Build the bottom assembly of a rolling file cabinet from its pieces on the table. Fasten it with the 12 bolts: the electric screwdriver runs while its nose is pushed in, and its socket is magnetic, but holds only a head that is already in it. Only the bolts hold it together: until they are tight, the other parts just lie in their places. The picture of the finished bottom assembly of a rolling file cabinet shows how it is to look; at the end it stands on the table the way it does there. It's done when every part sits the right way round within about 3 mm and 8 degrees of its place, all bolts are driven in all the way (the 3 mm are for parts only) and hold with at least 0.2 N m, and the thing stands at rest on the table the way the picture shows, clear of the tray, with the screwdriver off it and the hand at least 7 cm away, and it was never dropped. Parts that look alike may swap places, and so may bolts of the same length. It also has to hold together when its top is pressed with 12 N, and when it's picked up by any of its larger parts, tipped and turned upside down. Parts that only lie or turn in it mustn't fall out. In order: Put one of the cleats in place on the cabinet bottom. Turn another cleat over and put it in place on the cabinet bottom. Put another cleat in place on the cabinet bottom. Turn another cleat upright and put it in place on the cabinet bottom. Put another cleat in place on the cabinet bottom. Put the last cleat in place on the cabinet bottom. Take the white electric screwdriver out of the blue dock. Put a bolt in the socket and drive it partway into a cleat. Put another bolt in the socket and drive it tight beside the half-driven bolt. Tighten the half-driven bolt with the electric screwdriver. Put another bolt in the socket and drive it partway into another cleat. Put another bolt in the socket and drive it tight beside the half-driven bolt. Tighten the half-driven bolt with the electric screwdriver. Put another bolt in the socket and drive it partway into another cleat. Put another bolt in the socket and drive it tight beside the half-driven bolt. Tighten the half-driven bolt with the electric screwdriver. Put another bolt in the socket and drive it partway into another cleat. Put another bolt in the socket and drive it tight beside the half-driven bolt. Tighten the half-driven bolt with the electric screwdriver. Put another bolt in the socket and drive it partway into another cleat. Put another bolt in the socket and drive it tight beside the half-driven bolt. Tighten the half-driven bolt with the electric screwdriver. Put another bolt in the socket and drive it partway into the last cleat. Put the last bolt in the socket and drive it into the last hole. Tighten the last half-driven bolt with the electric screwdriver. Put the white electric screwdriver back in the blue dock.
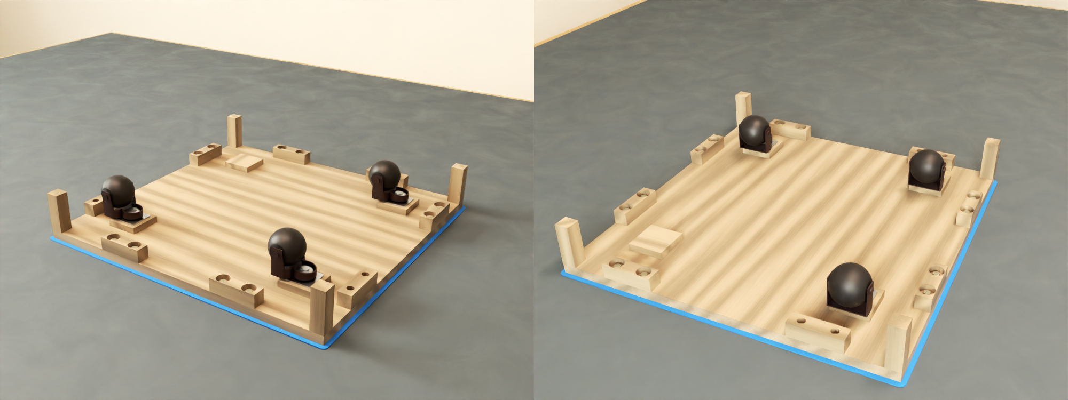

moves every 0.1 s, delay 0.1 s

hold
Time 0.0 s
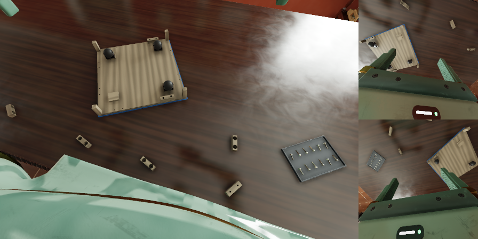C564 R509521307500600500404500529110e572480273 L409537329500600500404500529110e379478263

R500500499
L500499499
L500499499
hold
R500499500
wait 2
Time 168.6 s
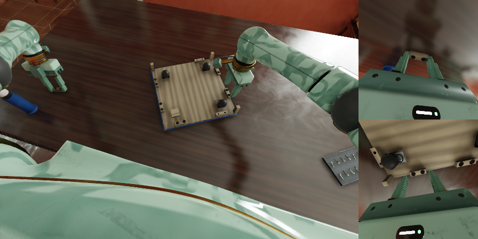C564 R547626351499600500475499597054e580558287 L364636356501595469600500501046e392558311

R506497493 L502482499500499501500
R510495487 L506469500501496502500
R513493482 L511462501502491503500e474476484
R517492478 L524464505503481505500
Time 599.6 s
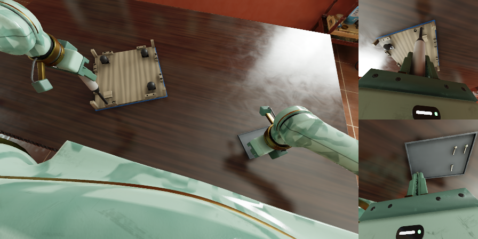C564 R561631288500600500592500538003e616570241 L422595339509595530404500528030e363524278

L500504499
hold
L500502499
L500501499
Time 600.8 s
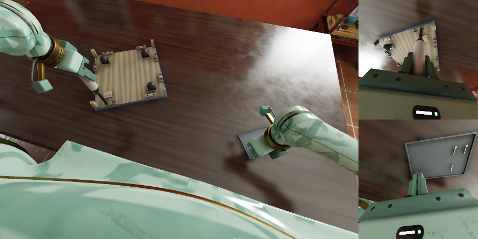C564 R561631288500600500592500538003e616570241 L422595339509595530404500528030e363524278

hold
L500502499
L500503499
L500504499
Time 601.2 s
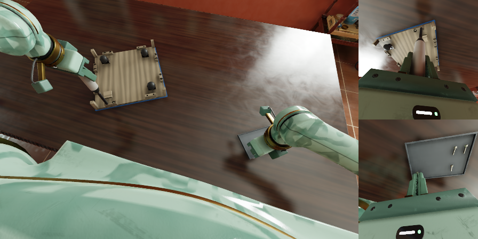C564 R562631288500600500592500538003e616570241 L422595339509595530404500528030e363524278

L500504499
L500504499
hold
hold
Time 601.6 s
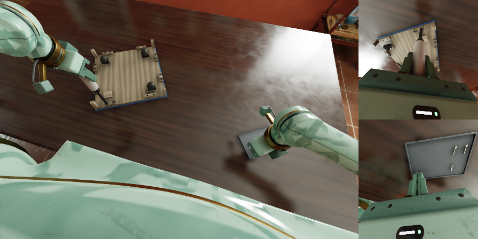C564 R561631288500600500592500538003e616570241 L422595339509595530404500528030e363524278

hold
L500504499
hold
hold
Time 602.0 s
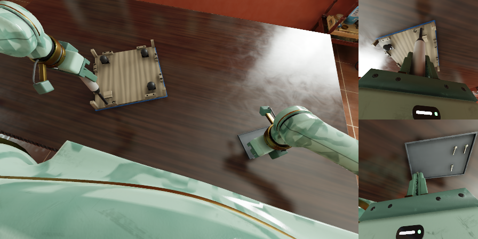C564 R561631288500600500592500538003e616570241 L422595339509595530404500528030e363525279

hold
hold
hold
L500502499
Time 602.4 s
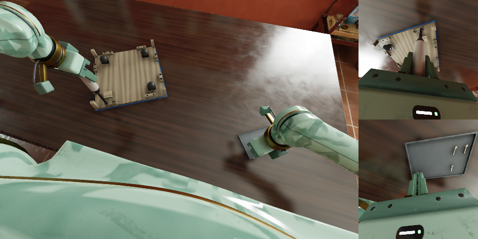C564 R561631288500600500592500538003e616570241 L422596339508595530404499528030e363525279

hold
L500503500
L499503500
hold
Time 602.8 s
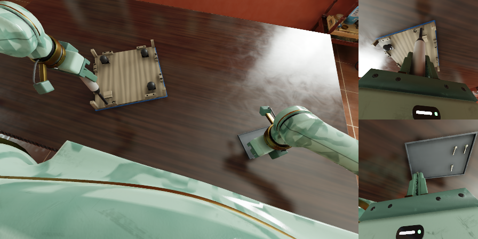C564 R561631288500600500592500538003e616570241 L422596339508595530404500528030e363525279

hold
L500503499
hold
hold
